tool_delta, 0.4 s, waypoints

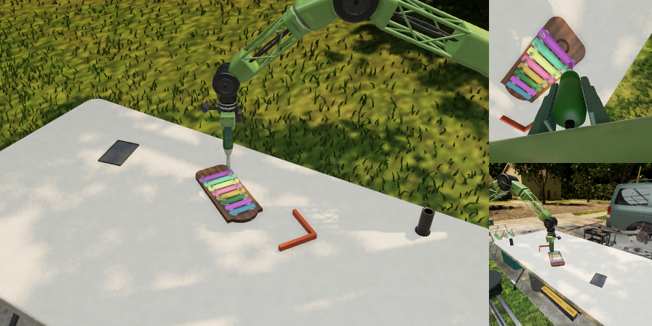R -47 980 1461, 1 100 -1, 0 1 100, 36. Base. Camera 1123, 1 59 81, 100 -1 0

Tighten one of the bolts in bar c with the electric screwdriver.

R500500504500500500484 B500500500
